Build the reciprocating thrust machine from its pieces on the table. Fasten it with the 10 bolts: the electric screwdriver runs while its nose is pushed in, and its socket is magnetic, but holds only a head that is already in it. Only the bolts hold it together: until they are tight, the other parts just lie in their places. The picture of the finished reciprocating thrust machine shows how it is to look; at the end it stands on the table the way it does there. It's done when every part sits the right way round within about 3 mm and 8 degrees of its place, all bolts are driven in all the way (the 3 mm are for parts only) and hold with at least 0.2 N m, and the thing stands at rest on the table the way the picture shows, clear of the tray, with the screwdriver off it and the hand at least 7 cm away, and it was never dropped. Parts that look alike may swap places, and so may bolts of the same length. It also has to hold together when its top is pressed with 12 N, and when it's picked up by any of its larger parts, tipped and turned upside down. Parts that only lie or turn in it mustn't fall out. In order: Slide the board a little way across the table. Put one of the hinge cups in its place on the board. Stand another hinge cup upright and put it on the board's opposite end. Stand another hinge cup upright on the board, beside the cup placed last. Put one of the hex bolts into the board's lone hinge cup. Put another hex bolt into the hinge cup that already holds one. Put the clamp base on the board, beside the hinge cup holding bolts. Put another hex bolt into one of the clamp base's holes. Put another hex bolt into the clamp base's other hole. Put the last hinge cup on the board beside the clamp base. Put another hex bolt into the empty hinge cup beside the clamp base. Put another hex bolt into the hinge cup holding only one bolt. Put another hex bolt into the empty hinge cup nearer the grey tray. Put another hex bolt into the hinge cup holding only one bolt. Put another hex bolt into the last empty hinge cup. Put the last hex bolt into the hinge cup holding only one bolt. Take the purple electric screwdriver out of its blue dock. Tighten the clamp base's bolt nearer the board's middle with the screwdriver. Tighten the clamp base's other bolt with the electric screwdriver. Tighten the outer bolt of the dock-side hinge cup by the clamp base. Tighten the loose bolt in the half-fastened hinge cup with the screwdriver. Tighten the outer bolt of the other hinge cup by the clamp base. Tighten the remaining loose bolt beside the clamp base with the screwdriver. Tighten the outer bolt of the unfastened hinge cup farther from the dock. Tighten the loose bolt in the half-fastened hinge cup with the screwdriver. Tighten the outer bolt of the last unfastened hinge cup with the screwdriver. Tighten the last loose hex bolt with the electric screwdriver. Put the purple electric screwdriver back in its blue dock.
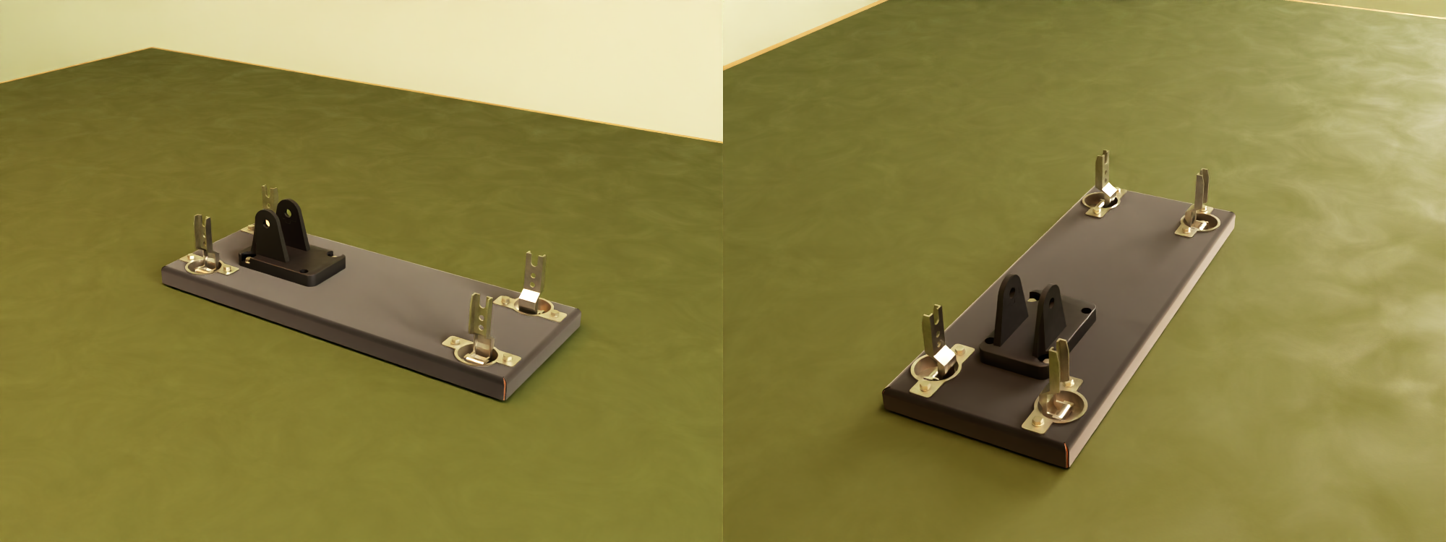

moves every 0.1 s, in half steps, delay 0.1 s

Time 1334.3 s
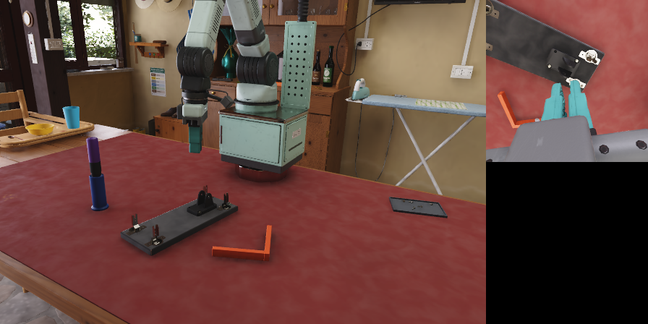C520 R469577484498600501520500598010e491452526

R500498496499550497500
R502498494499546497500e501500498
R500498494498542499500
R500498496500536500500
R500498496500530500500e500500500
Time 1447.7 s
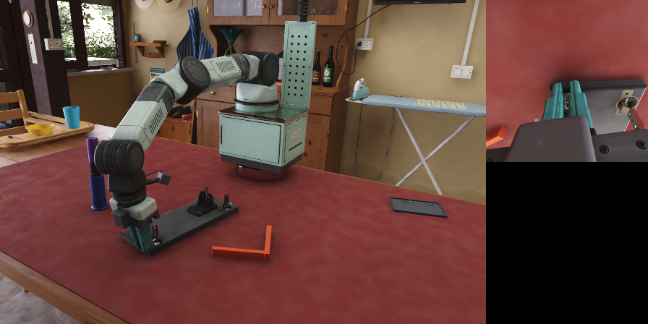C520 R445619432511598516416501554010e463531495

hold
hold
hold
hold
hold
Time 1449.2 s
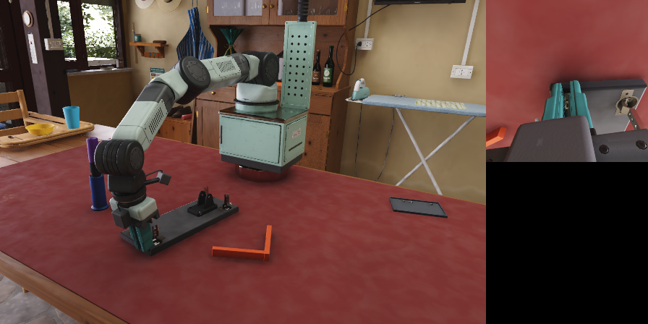C520 R445619432511598516416501554010e463531495

hold
hold
hold
hold
hold
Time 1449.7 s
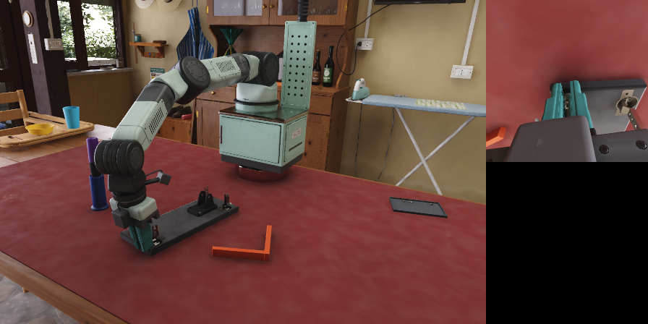C520 R445619432511598516416501554010e463531495

hold
hold
hold
hold
hold
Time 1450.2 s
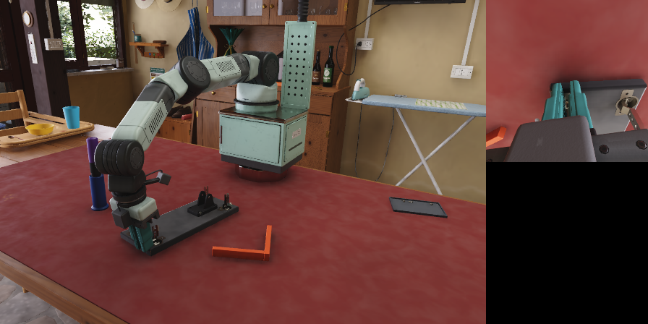C520 R445619432511598516416501554010e463531495

hold
hold
hold
hold
hold
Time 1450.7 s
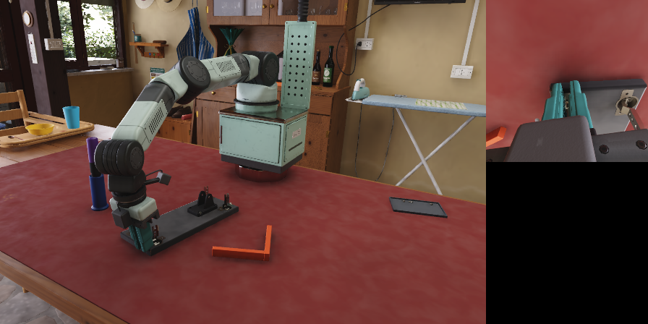C520 R445619432511598516416501554010e463531495

hold
hold
hold
hold
hold
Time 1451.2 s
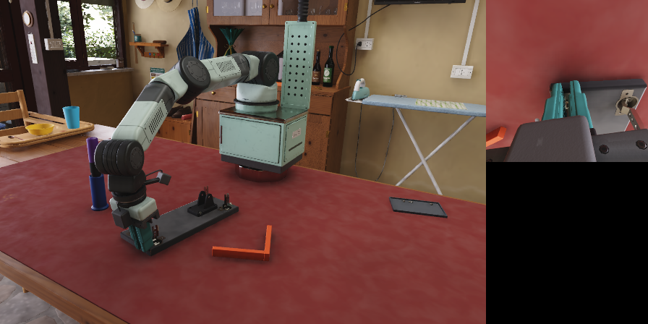C520 R445619432511598516416501554010e463531495

hold
hold
hold
hold
hold
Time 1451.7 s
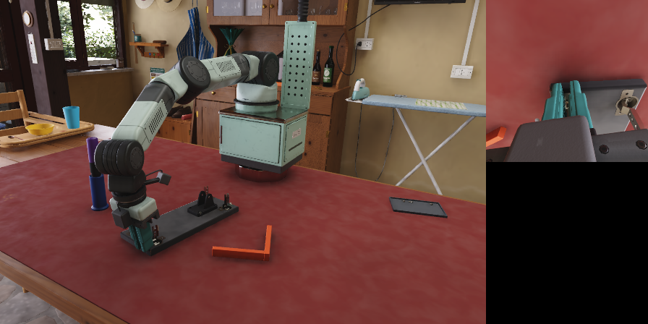C520 R445619432511598516416501554010e463531495

hold
hold
hold
hold
hold
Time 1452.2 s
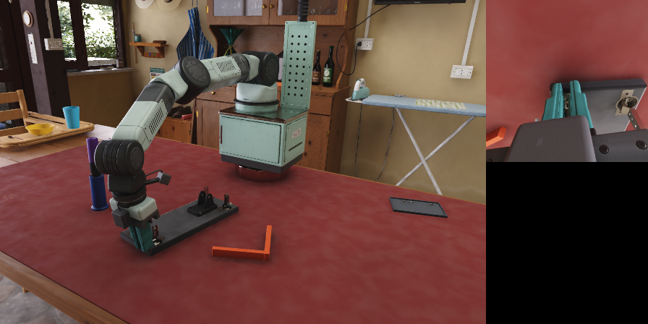C520 R445619432511598516416501554010e463531495

hold
hold
hold
hold
hold
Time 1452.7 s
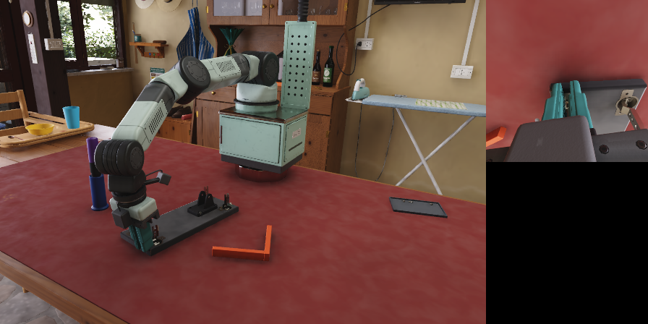C520 R445619432511598516416501554010e463531495

hold
hold
hold
hold
hold
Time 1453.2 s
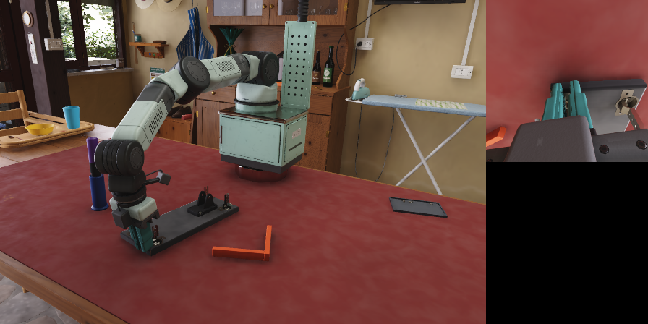C520 R445619432511598516416501554010e463531495

hold
hold
hold
hold
hold
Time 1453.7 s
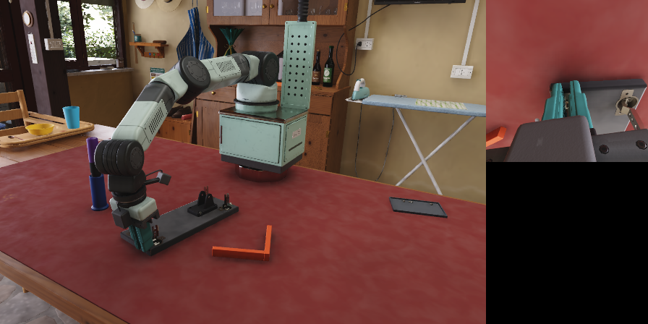C520 R445619432511598516416501554010e463531495

hold
hold
hold
hold
hold
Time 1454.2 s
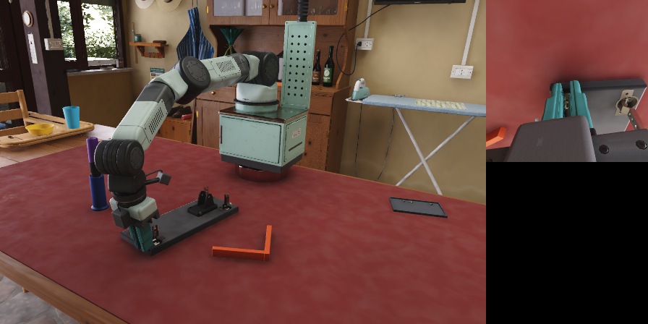C520 R445619432511598516416501554010e463531495

hold
hold
hold
hold
hold
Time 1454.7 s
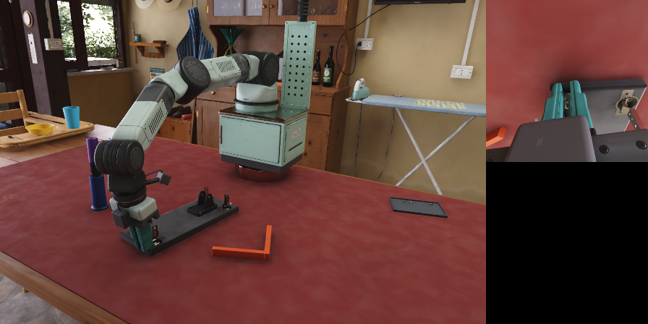C520 R445619432511598516416501554010e463531495

hold
hold
hold
hold
hold
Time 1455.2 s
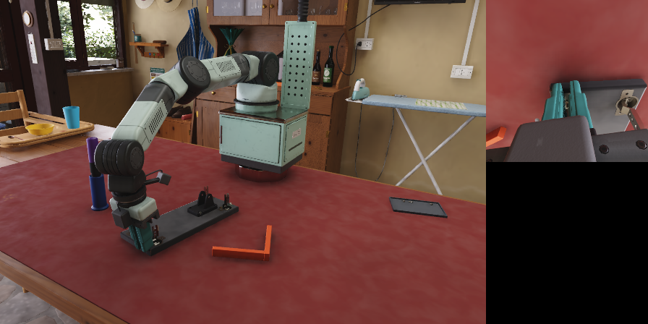C520 R445619432511598516416501554010e463531495

hold
hold
hold
hold
hold
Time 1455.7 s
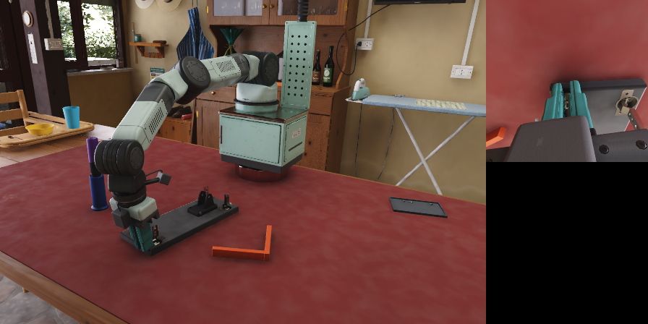C520 R445619432511598516416501554010e463531495

hold
hold
hold
hold
hold
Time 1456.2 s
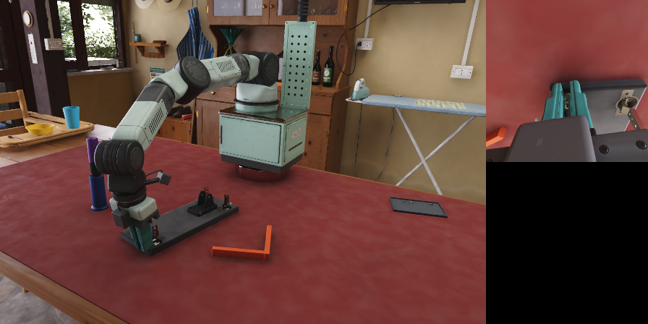C520 R445619432511598516416501554010e463531495

hold
hold
hold
hold
hold
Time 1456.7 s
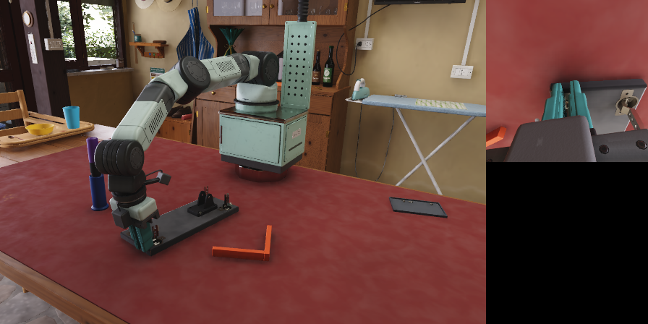C520 R445619432511598516416501554010e463531495

hold
hold
hold
hold
hold
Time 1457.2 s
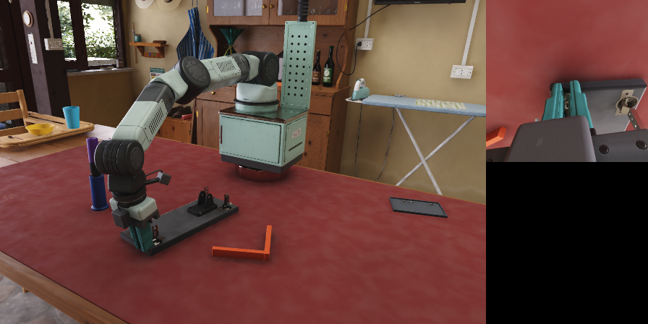C520 R445619432511598516416501554010e463531495

hold
hold
hold
hold
hold
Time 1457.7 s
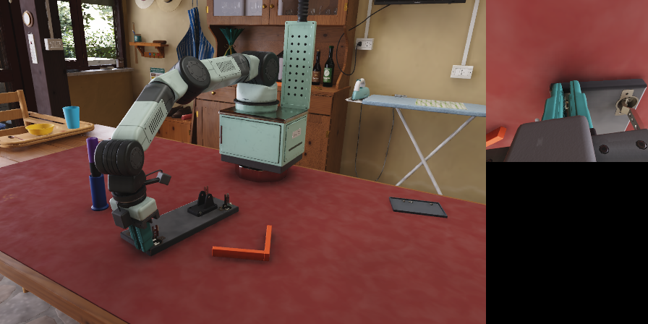C520 R445619432511598516416501554010e463531495

hold
hold
hold
hold
hold
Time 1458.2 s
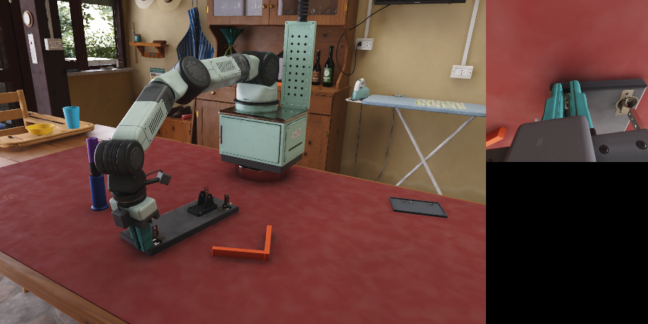C520 R445619432511598516416501554010e463531495

hold
hold
hold
hold
hold
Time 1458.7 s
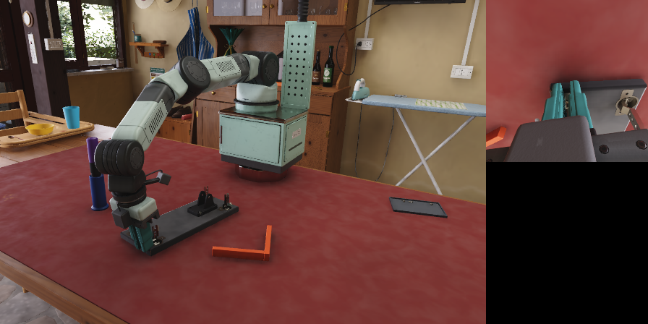C520 R445619432511598516416501554010e463531495

hold
hold
hold
hold
hold
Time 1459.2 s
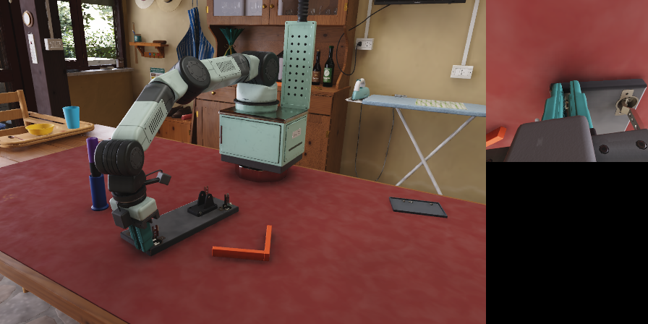C520 R445619432511598516416501554010e463531495

hold
hold
hold
hold
hold
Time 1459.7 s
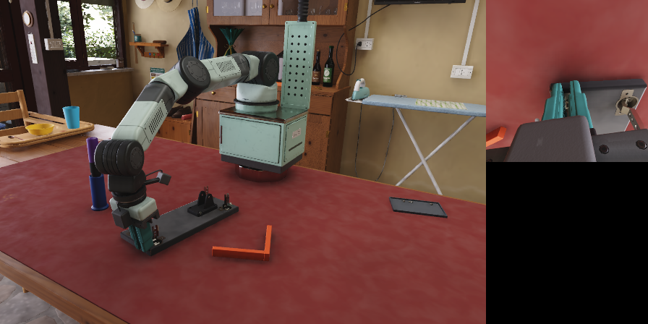C520 R445619432511598516416501554010e463531495

R500500500
R500486500
R500466500
R498444499
R502432501
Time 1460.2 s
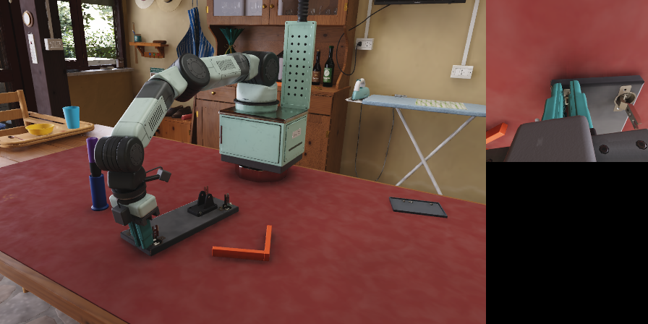C520 R445616432511598516416501554010e462529495

R517436506500498500500
R534444513498494499500
R561468521498488499500
R581488529497486501503e499432519
R596502535497484501500
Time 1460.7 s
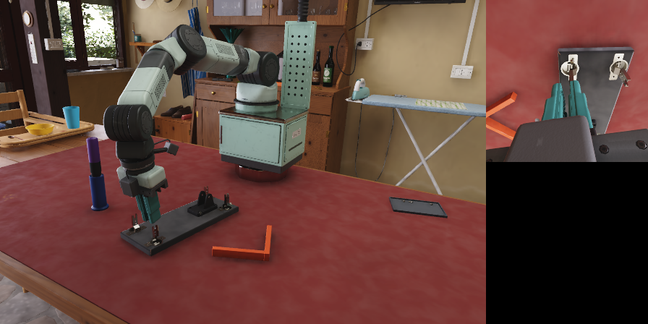C520 R452602435510598515414501550010e460510499

R596504535497482501500
R598504535498482499500
R598504535498482499500
R593504536499484502500
R598504535499484502500e533470493
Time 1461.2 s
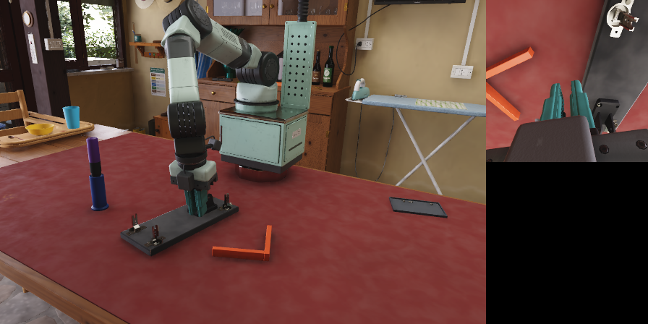C520 R477603444506599514407501536013e465496501

R598506535498484499500
R596508535498482499500
R594506534497482501500
R593504536497484501500
R597504537497484501500
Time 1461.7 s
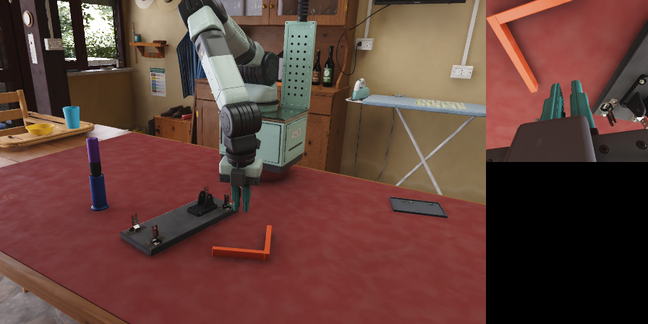C520 R503604453503599513402500521013e476488498

R598502535497482501500
R598502535498482499500e558490483
R596506535498484499500
R596506535497484501500
R598504535497482501500
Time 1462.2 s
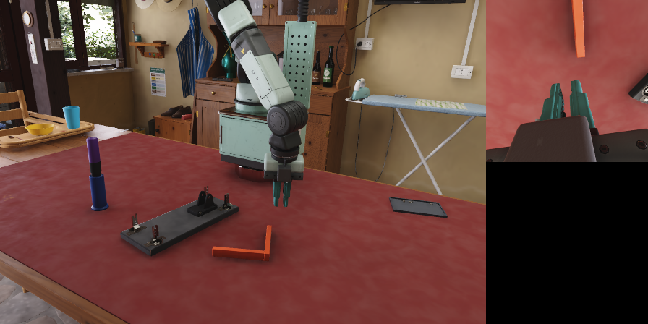C520 R531606464500599511400499504013e496484493

R598504535498482499500e569500488
R598504535498482499500
R598504535497484501500
R596502535496484500500e572504496
R598504535496482499500
